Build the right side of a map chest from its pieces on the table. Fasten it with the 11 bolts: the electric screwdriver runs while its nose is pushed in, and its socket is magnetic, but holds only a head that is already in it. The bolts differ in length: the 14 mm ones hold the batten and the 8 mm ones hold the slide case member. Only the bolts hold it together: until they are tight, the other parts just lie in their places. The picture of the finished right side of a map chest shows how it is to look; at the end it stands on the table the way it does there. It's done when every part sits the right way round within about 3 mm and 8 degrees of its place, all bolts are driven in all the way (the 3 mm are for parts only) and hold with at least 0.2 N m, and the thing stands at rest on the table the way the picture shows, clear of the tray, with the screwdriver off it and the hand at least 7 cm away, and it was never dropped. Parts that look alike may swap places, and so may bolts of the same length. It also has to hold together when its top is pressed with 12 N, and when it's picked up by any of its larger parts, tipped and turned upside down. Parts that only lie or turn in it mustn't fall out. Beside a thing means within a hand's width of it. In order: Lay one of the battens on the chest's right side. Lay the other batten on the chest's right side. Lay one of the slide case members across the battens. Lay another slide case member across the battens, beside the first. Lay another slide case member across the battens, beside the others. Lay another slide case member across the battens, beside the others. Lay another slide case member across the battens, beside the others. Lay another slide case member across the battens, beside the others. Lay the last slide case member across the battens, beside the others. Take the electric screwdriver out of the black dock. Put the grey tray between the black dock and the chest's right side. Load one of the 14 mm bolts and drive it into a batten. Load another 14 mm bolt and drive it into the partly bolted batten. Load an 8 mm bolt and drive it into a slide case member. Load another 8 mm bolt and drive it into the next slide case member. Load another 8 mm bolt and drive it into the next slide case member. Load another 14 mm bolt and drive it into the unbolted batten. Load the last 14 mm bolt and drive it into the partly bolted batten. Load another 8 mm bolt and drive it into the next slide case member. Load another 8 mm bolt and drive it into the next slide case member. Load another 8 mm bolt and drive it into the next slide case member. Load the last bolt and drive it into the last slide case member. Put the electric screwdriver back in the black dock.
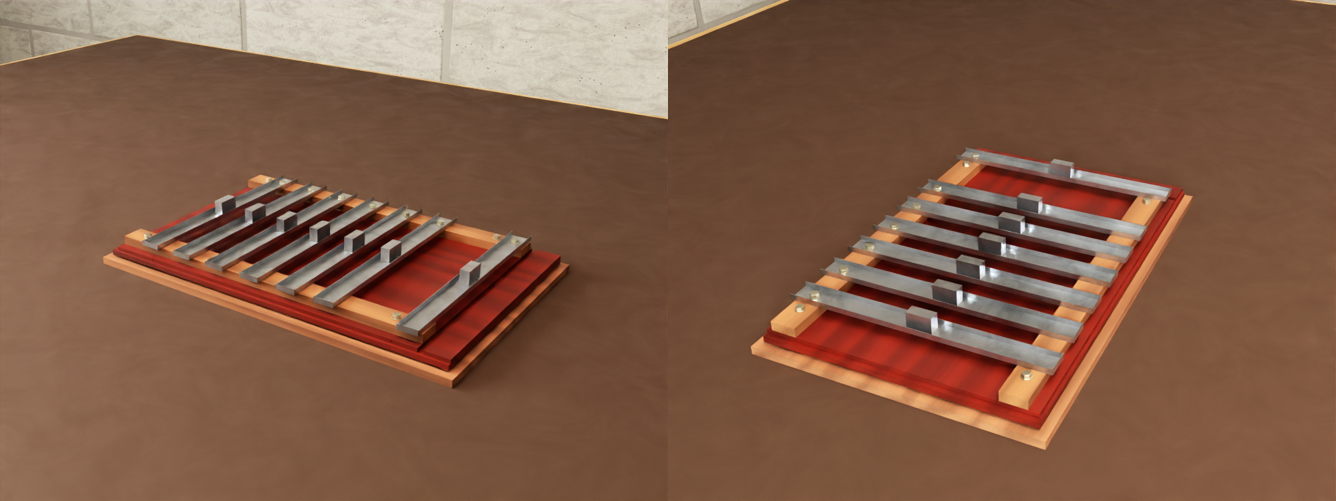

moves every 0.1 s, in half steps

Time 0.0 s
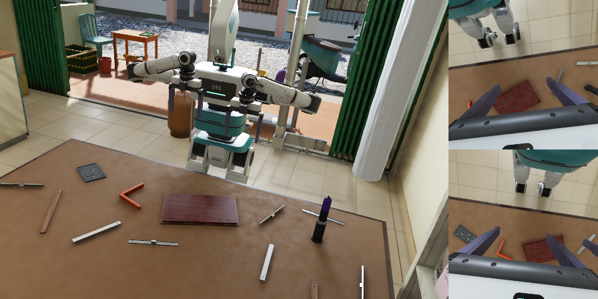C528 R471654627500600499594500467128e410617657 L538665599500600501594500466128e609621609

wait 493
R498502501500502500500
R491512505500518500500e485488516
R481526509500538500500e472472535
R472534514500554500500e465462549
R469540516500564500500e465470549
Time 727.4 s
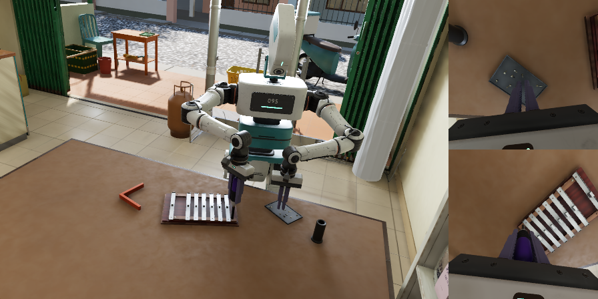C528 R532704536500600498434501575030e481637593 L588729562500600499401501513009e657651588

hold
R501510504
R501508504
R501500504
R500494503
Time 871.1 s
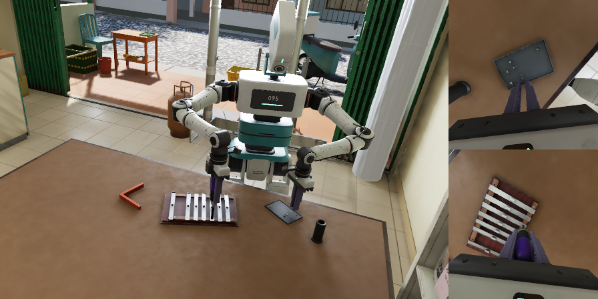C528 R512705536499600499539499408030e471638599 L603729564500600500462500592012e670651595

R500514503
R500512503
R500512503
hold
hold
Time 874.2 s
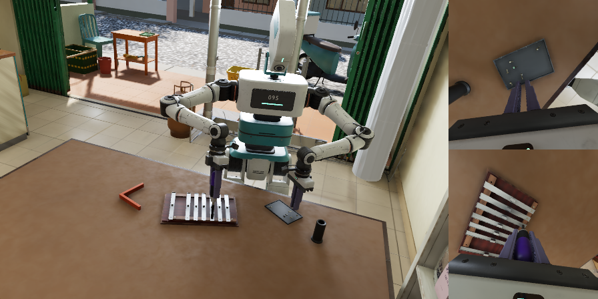C528 R511705543501595469539471413030e455639613 L603729564500600500462500592012e670650595

R502496517479500497500
R502488509
R501482504
R498472504
R497462503
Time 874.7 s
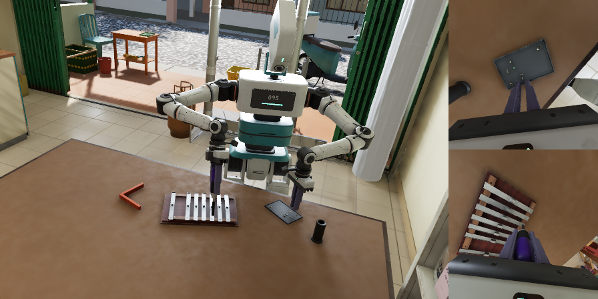C528 R511702545502592460539463416030e451638618 L603729564500600500462500592012e670650595

R498456501
R500468500
R500486500
hold
hold
R501498502
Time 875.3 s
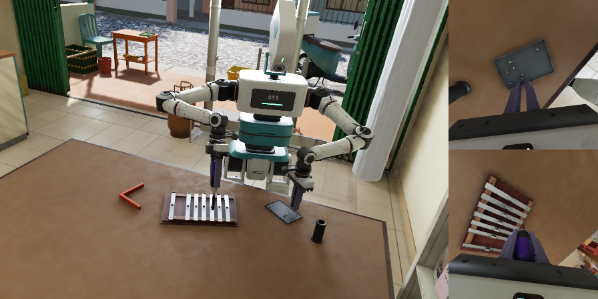C528 R511696546502592460539463416030e451636618 L603729564500600500462500592012e670650595

hold
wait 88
L493502498
L485504495
L481508493
L481512490500498500500
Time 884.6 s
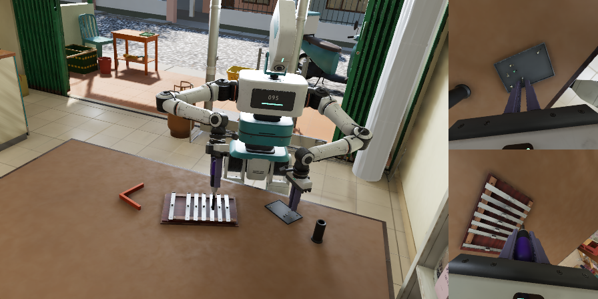C528 R511696546502592460539463416030e451636618 L600730563500600500462500592012e668651594

L486514493
L495514497
L500510500
L500506500
hold
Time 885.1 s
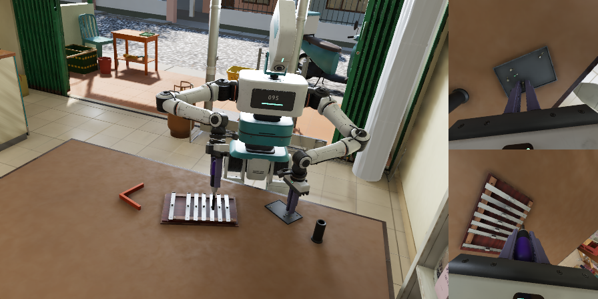C528 R511696546502592460539463416030e451636618 L599733562500600500461500592012e666653593

L500500500500500500497
hold
L500498500500500500508
hold
L500500500500500500497
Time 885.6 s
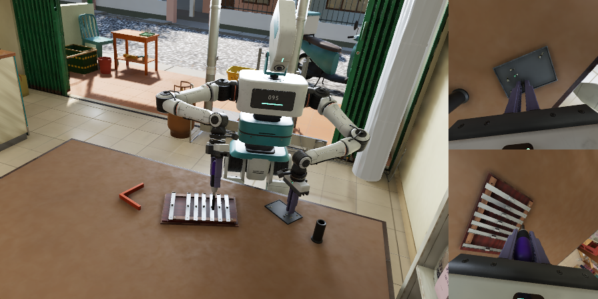C528 R511696546502592460539463416030e451636618 L598733562500600500461500592010e665653593

L500500500500500500497
hold
hold
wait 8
L500498500
L497496497
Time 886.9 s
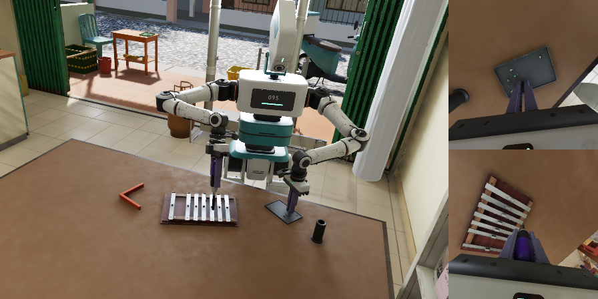C528 R511696546502592460539463416030e451636618 L598733562500600500461500592007e665653593

L491498492
L488500489
L493502492
L500502497500500500506
L500502500
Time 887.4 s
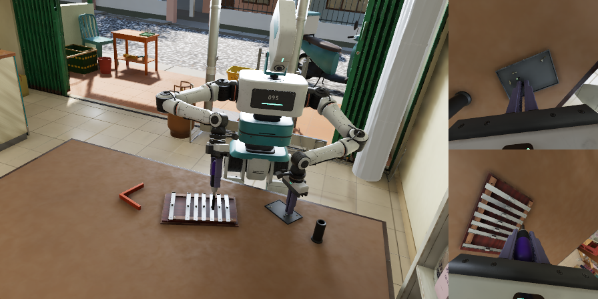C528 R511696546502592460539463416030e451636618 L597733560500600500461500592007e663653592

hold
hold
L500496500
L501490502
L501484502
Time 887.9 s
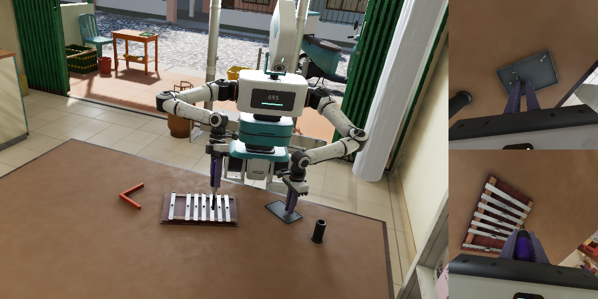C528 R511696546502592460539463416030e451636618 L597732560500600500461500592013e663652592

L500484500
L500486500
hold
hold
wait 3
L503500500500500500497
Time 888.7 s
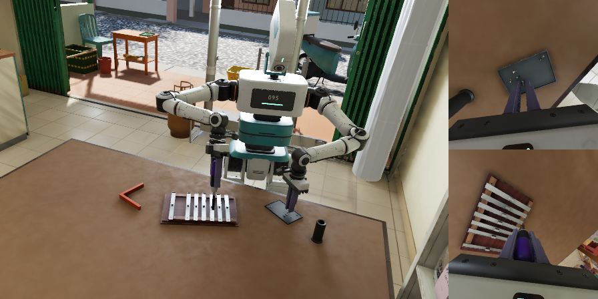C528 R511696546502592460539463416030e451636618 L597729560500600500461500592013e664651592

L512500505500500500508
L519500510
L519500510
L514500507
L508500503
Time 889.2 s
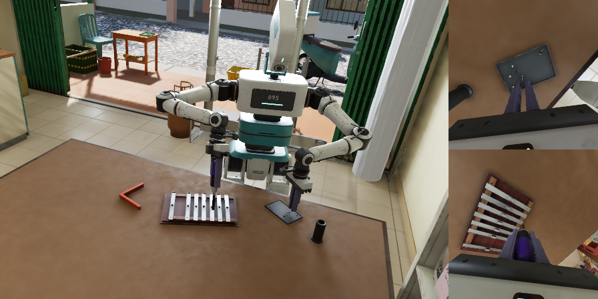C528 R511696546502592460539463416030e451636618 L601729562500600500461500592011e668651594

hold
hold
hold
L500500500500500500503
hold
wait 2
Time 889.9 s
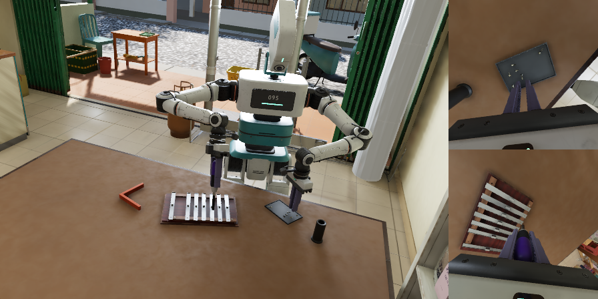C528 R511696546502592460539463416030e451636618 L601729562500600500461500592014e668651594

L500500500500500500497
hold
hold
L500498500500500500508
hold
hold
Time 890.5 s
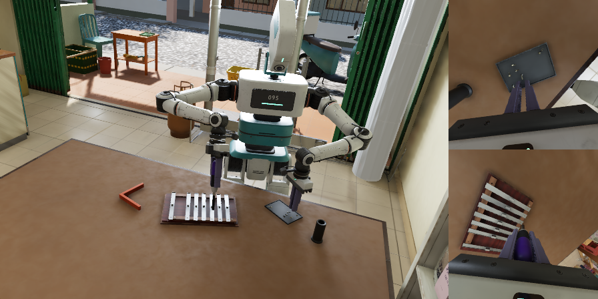C528 R511696546502592460539463416030e451636618 L601729562500600500461500592012e668651594

hold
L500500500500500500497
hold
hold
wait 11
L496504498497502500500
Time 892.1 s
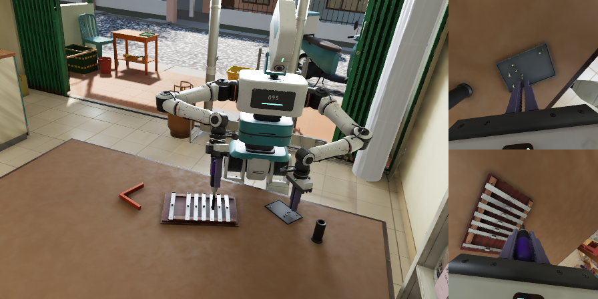C528 R511696546502592460539463416030e451636618 L601729562500600500461500592007e668651594

L489508496497504500500
L489512496500504500500
L493512495
L496514498
L497514500
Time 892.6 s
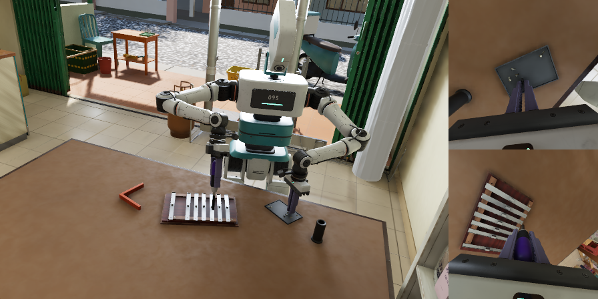C528 R511696546502592460539463416030e451636618 L599733561500600500463500593007e666652593

hold
hold
L500500500500500500497
hold
hold
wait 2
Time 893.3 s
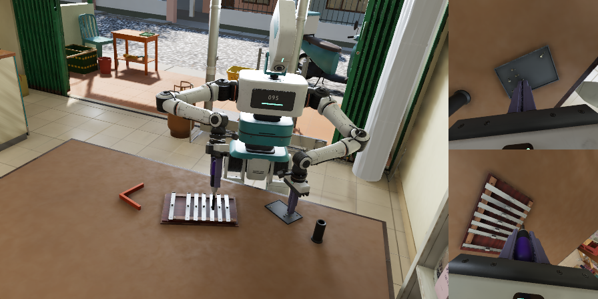C528 R511696546502592460539463416030e451636618 L599733561500600500463500593002e665653593

hold
hold
hold
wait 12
R500492500500502500500 L500496500
R501476502500504497500 L501488502
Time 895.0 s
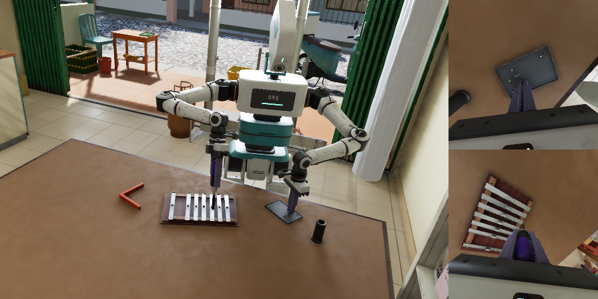C528 R511695546502592460538463415030e451636618 L599733561500600500463500593002e665653593

R512464505503512492500 L501480502
R530470513510532478500 L500472500
R546480516514548467500 L499468498500502503500
R548486519517554464500 L494464500499504508500
R548488519518554466500 L486464502500506516500
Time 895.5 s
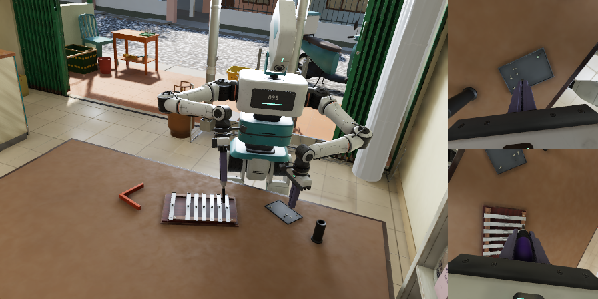C528 R521688550512594469495469405030e453635615 L598724561495600499465499594002e668650594

R547488520521554466500 L477474501500510524500
R548490522522554468500 L473486502499514530500
R551490519525556471500 L473492502499514533500
R551490519526556472500 L473492502498514534500
R552490521526554472500e512500487 L474494501496514532500
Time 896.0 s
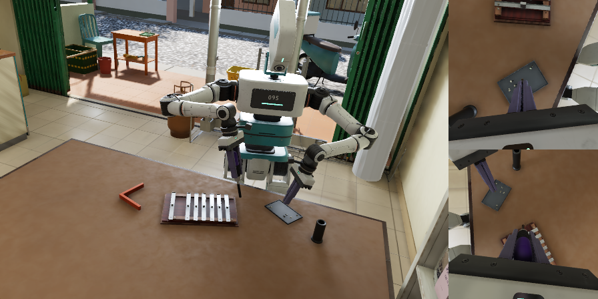C528 R535686555526594480442499419030e457637611 L591721561467594500479492597002e676652599

R551490522527554474500 L473494500496514532500
R551488522532554475500 L473494500495512534500
R551490522534554475500 L474492501493512532500
R550490521534554478500 L474492501493512532500
R550490521535552480500 L474492501492512531500
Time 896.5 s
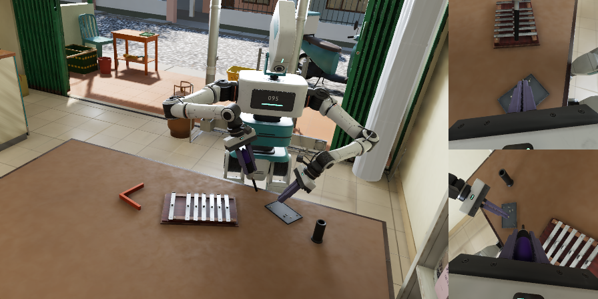C528 R549683561541591492414535463030e460639607 L583719561440580501493493600002e682658606

R551490519538552480500 L477492501492510531500
R550498518535546483500 L479490500492508528500e510516521
R547516512525532489500 L483492499493506522500
R539530508513518494500 L487494501493504519500
R525530505506508498500 L490494501496504517500
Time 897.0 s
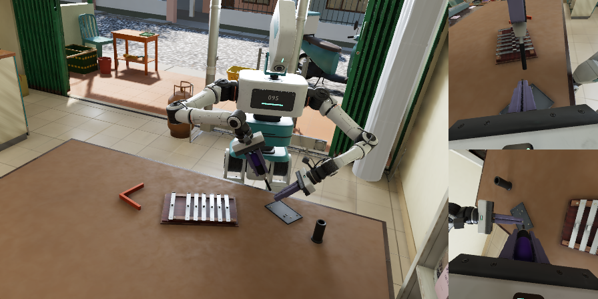C528 R562687564549587499413549501030e465642604 L579716561424565501500499600002e684663612

R511518501 L492494499496504511500
R504508499
L498500501
R500498500
hold
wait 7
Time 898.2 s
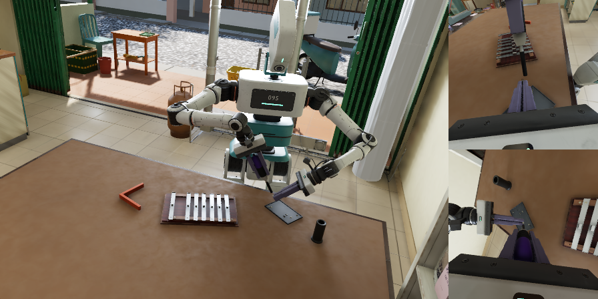C528 R563689564550587499413550501030e466644603 L578716562422563501502501600002e684665612

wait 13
R500500497
R502502490499500498500
R502504487
R503504492
R505504493 L500498500
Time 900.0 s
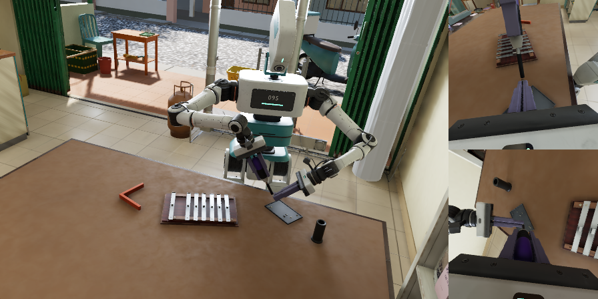C528 R563690562550587499413550501030e467644603 L578716562422563501502500600002e684665612

R505504496
R503504497494490500500
R503504497483470499500
R503504500476456500500
R500504503472454501500
